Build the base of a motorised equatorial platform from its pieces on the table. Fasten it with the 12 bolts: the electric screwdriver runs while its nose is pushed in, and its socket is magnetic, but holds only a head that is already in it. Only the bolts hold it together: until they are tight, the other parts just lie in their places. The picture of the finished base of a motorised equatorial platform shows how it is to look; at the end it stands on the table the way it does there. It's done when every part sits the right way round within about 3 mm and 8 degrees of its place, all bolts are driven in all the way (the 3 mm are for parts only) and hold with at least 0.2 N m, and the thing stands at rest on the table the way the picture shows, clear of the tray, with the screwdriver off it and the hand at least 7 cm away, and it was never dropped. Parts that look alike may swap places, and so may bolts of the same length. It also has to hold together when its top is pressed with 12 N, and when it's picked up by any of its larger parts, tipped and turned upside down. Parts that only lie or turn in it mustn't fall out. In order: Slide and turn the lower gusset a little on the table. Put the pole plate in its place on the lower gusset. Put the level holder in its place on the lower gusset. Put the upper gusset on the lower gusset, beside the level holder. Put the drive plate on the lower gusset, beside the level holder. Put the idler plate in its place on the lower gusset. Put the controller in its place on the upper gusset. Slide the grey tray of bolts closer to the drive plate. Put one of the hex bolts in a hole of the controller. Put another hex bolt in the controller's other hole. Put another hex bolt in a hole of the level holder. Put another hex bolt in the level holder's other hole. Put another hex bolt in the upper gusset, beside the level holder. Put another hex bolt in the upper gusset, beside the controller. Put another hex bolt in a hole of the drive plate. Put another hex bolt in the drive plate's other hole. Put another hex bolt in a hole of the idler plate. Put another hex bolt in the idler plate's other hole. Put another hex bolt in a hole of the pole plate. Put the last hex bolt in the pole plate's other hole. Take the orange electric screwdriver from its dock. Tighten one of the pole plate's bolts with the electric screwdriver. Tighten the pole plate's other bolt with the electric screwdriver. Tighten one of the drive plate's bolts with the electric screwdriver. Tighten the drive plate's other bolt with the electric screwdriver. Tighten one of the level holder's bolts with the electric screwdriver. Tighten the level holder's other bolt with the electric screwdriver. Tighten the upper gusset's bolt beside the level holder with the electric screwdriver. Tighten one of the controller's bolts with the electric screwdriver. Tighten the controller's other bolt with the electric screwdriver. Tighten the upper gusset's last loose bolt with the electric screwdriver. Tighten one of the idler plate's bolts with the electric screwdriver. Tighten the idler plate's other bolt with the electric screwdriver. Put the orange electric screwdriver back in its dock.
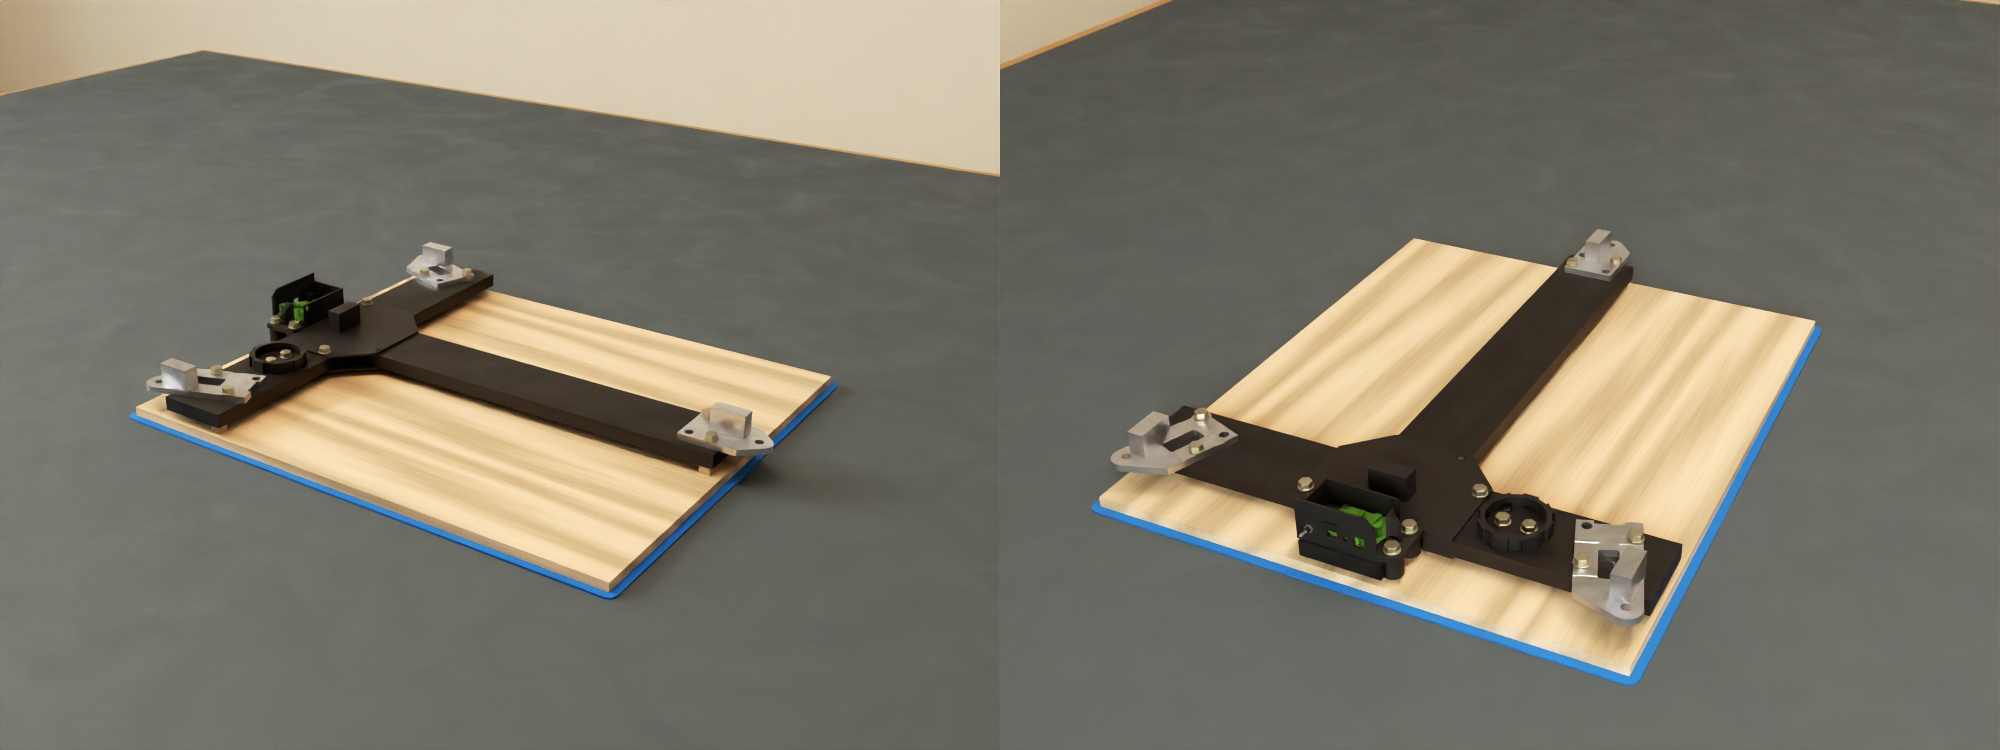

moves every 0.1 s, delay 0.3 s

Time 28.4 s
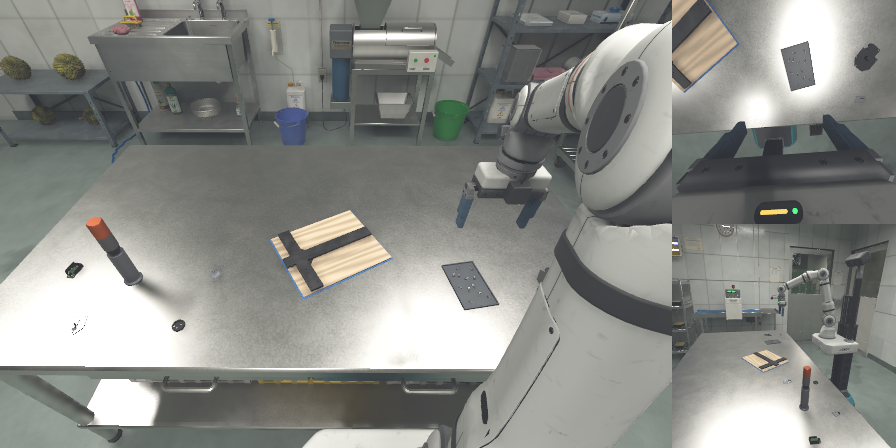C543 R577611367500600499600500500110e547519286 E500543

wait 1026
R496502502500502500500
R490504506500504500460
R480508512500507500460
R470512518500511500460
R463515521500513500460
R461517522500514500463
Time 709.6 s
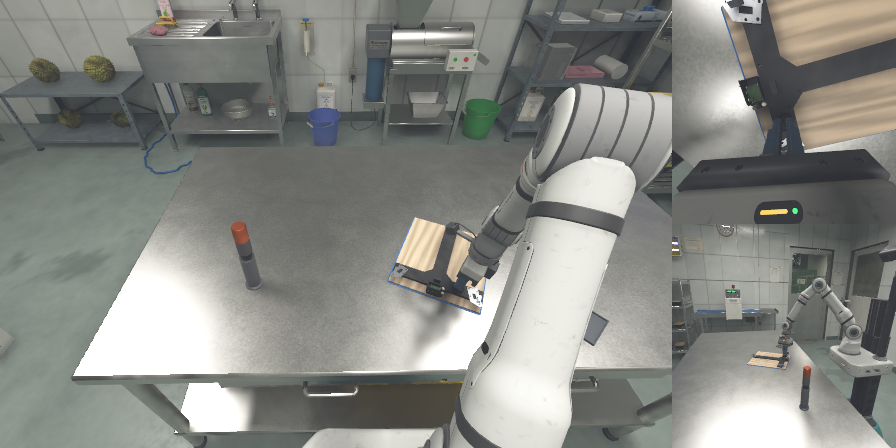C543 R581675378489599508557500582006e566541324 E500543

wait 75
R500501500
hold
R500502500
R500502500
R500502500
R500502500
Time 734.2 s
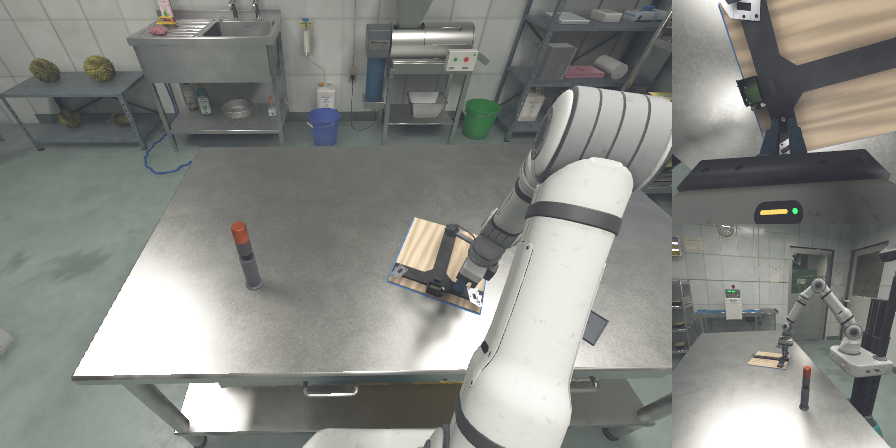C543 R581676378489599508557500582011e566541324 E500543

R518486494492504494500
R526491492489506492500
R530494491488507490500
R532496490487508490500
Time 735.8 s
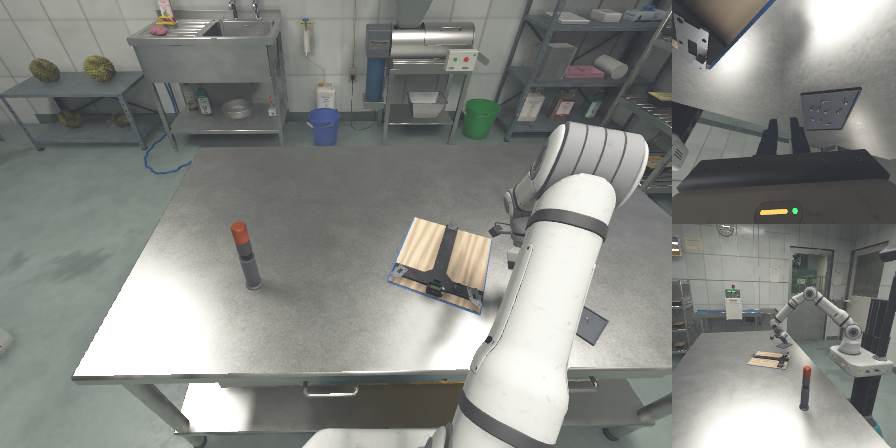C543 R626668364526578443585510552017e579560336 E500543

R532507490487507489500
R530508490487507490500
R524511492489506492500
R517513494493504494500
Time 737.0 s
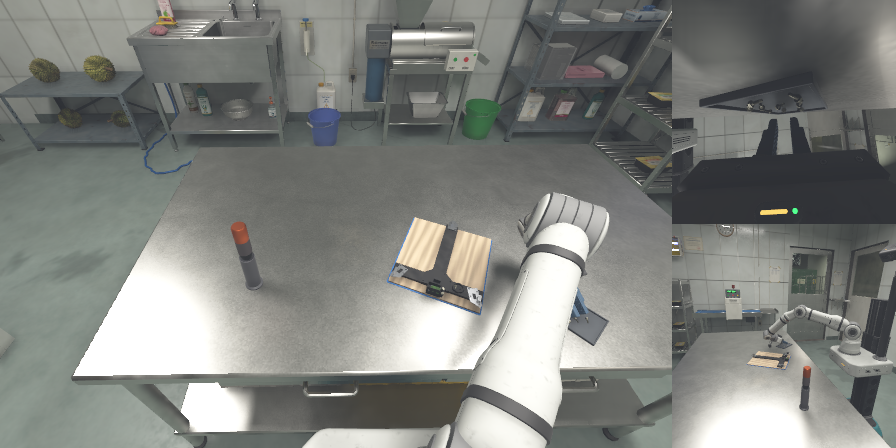C543 R650676356529546416594500533017e592591345 E500543

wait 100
R500500500500500500492
R501501500500499500500
R501502500500498500500
R501503500500498500500
R501503500500498500500
R501504499500498500500
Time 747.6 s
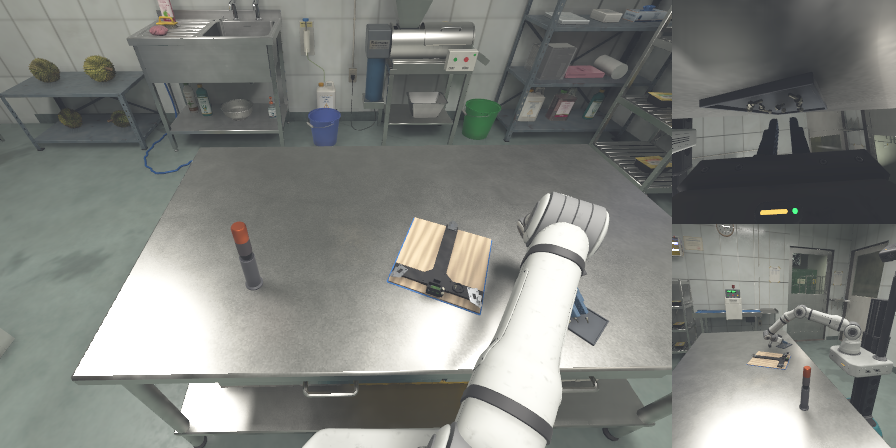C543 R651677357530546417594500534008e592591345 E500543

R500504499
R500504500500499500500
R500505500
R500504500
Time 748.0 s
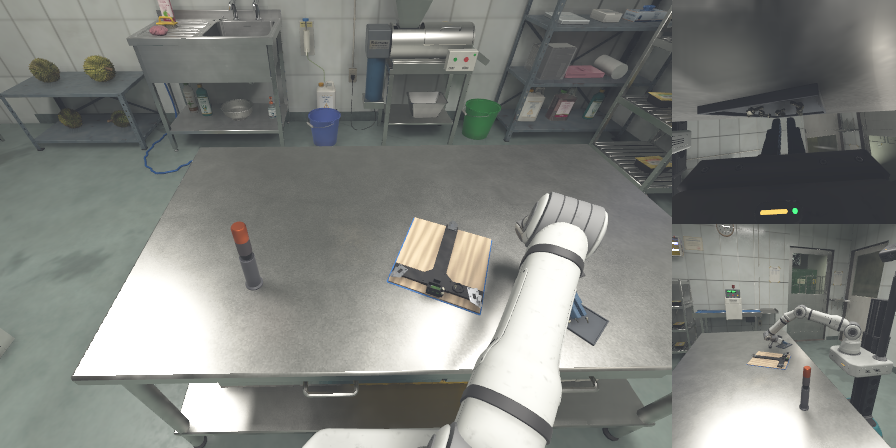C543 R651678356532546417593500536008e592591345 E500543

R500503500
R500502500
hold
hold
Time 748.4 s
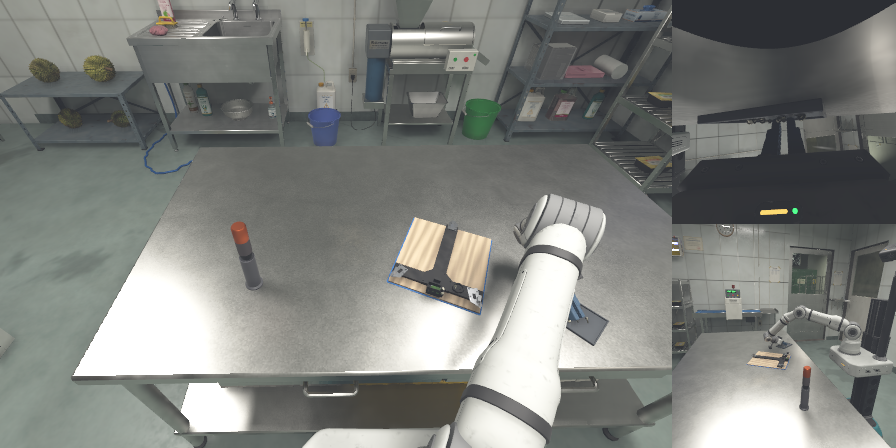C543 R651680357533546417593500537008e592592345 E500543

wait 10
R500502499500500500497
hold
hold
R500502500
hold
hold
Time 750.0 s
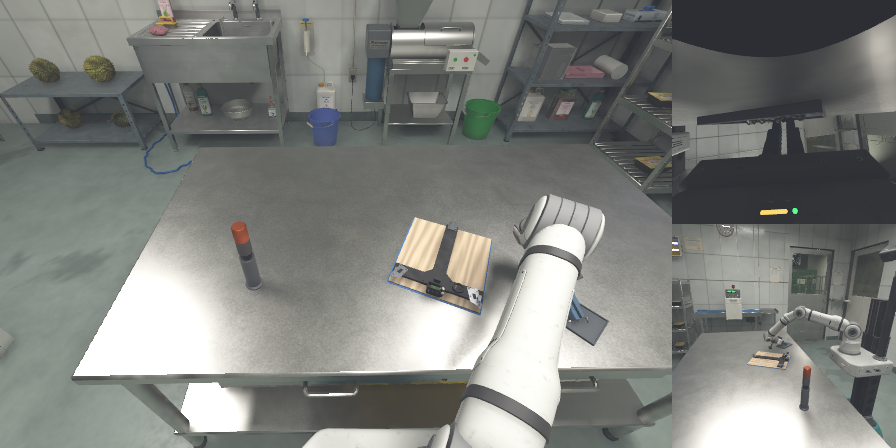C543 R651680356533545417593500537006e592592345 E500543

hold
hold
hold
hold
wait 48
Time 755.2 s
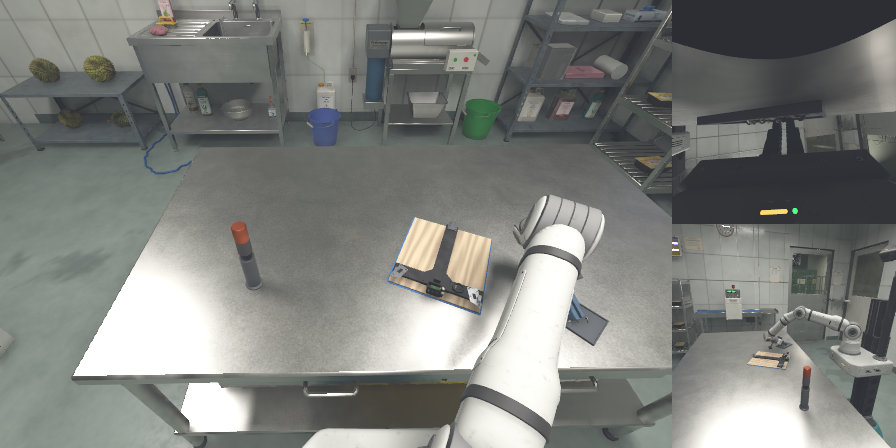C543 R651680357533545417593500537006e592593346 E500543

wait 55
R500500500
R500496500
R498491500502500501500
R494485501504500502500
R488483504506500503500
R479486506510500505500
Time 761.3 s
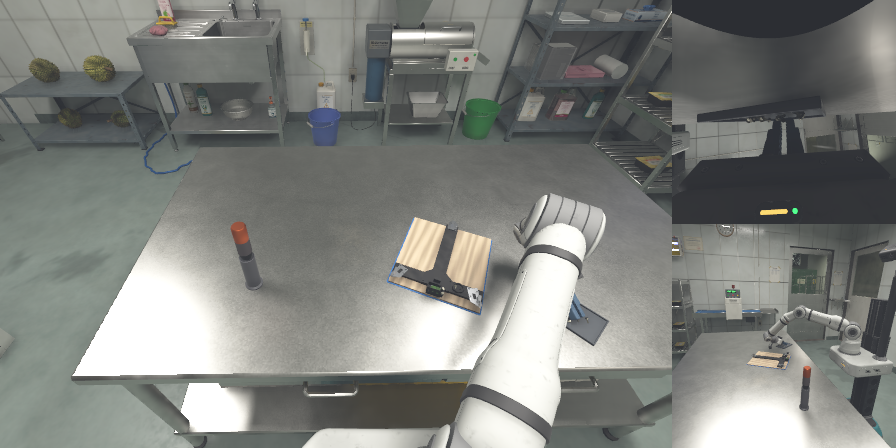C543 R651678356533546418593500537006e592590345 E500543

R472489508514500506500
R468490509516500507500
R467492509516500508500
R467493509516500508500
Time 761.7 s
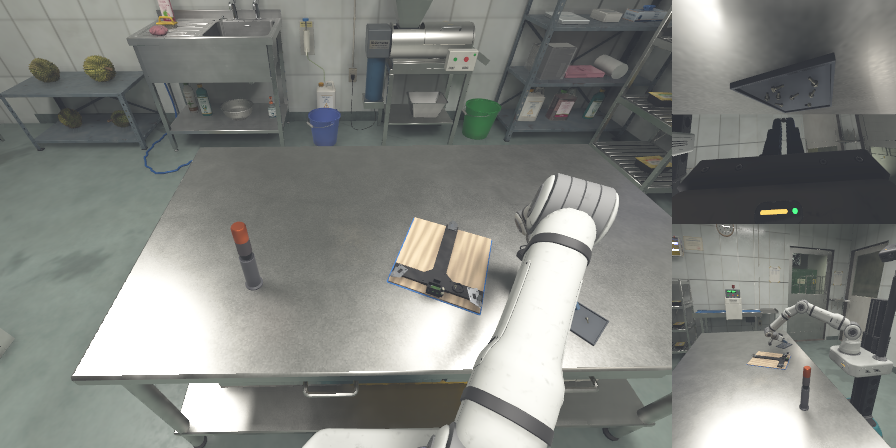C543 R642672359529560426593501538006e587576342 E500543

R467494509516500508500
R467495509517500508500
R466496509517500508500
R466497510516500508500
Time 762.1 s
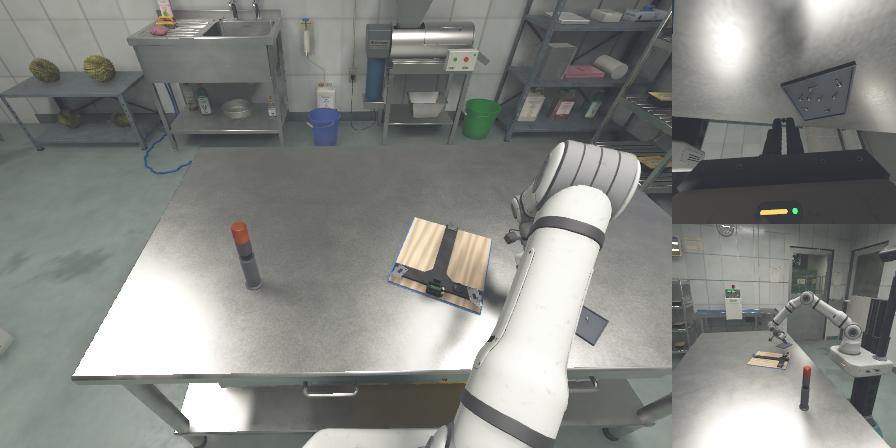C543 R628669363522579443592502538006e580560336 E500543

R467498510516500508500
R467499510516499508500
R467500509517499507500
R467501510517500507500
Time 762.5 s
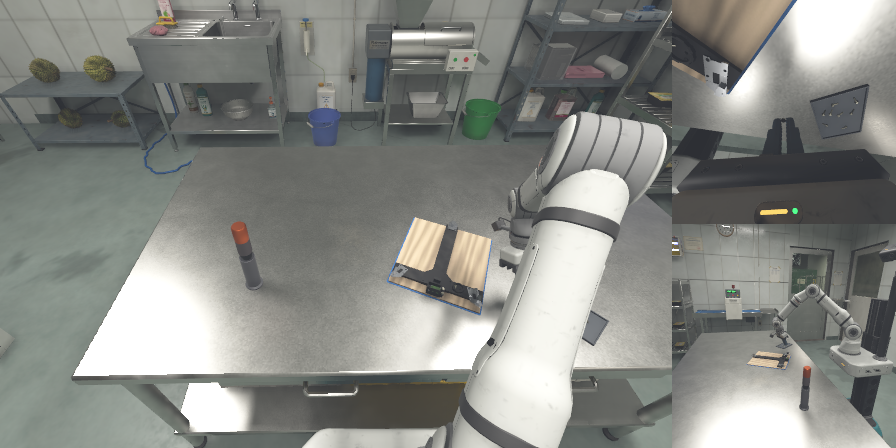C543 R615668367513591461592503539006e575551331 E500543

R467502510516500508500
R466503510516499508500
R468503509516499508500
R471504508515499507500
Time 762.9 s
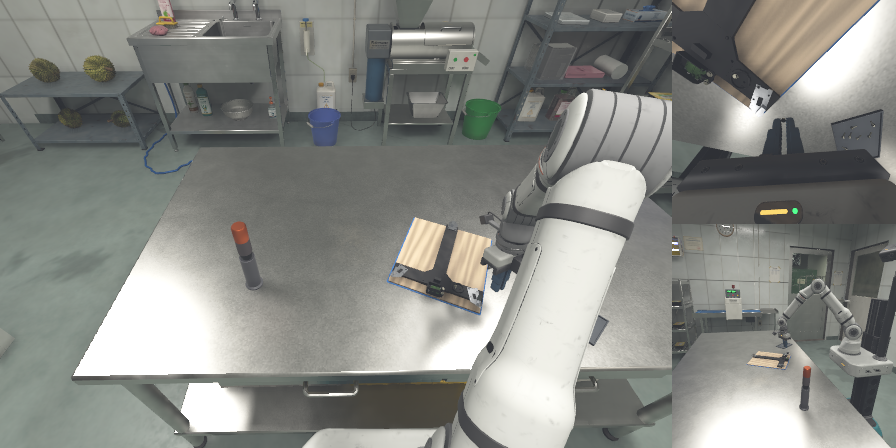C543 R598668372502599488591503541006e569541322 E500543

R478507507512500505500
R486511505508500503500
R492512503504500502500
R497510501
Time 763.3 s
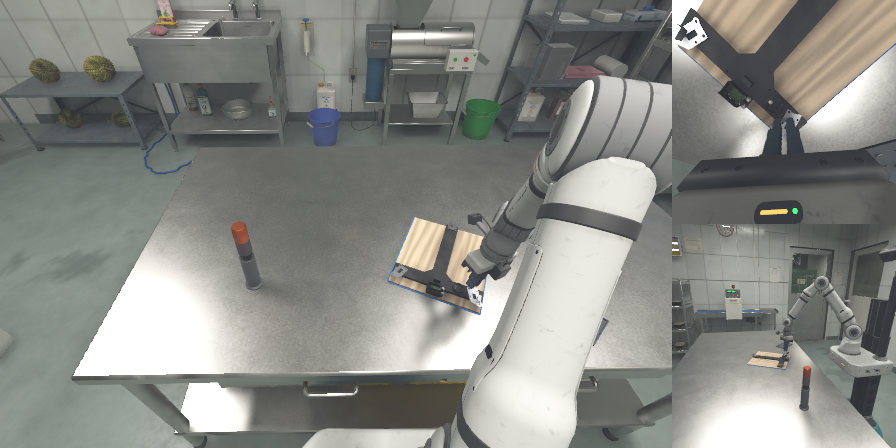C543 R587670375493599508590503543006e566537319 E500543

R499506500
hold
hold
R500500500
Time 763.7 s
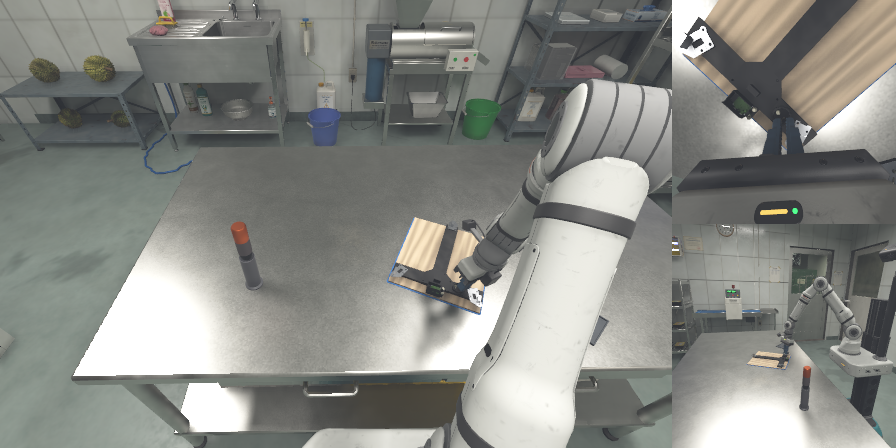C543 R584675376491599513591502542006e566539321 E500543

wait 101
R500501500
hold
R500502500
R500503500
R500503500
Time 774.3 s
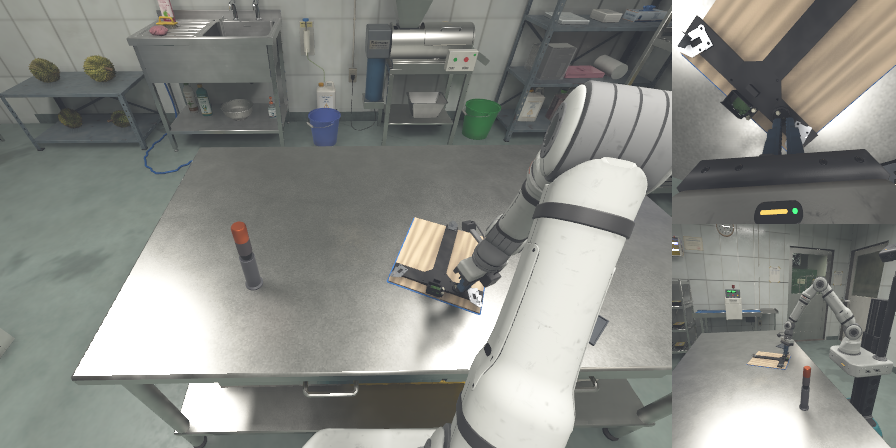C543 R584675376491599513591502542006e567539322 E500543

hold
R500502499
hold
hold
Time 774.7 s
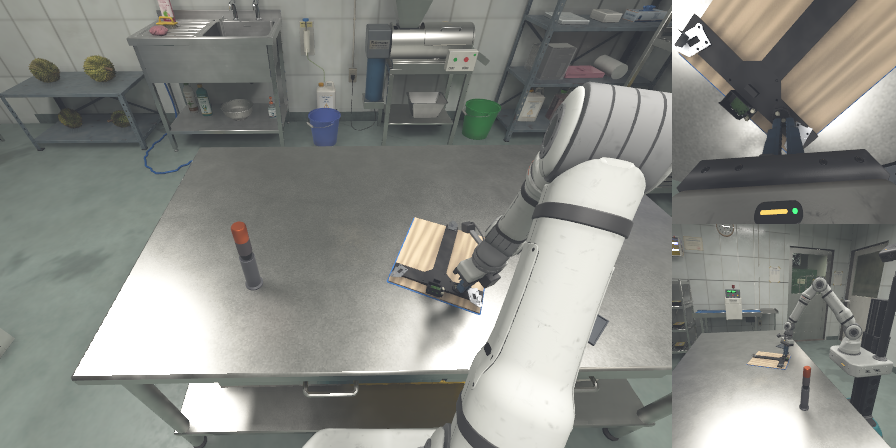C543 R584676376491599513590502543006e567540322 E500543

hold
hold
hold
hold
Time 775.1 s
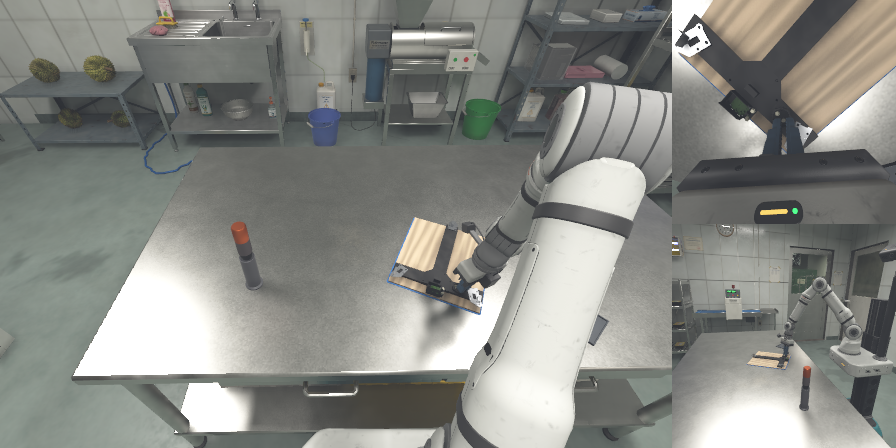C543 R584676376491599514590502543006e567540322 E500543

hold
hold
hold
hold
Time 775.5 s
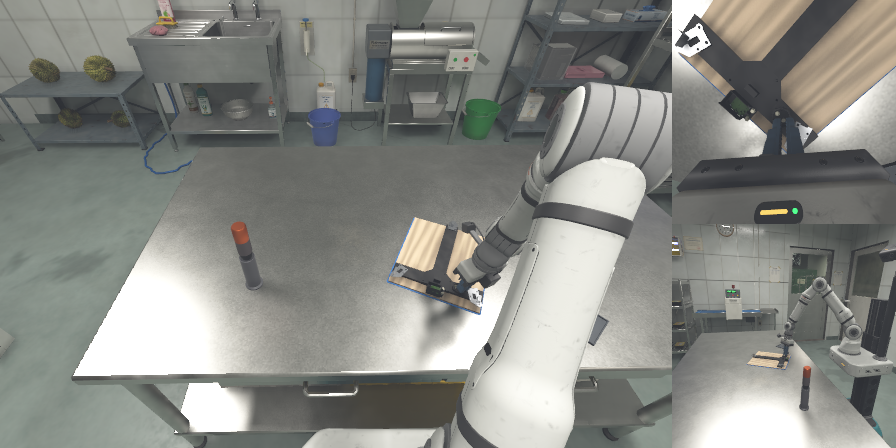C543 R584676376491599514591502542006e567540322 E500543

hold
hold
hold
hold
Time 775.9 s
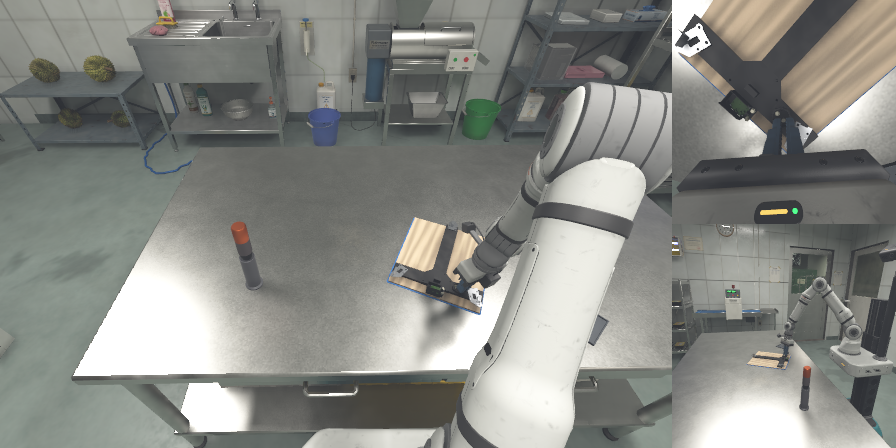C543 R584676376491599514591502542006e567540322 E500543

hold
hold
hold
hold
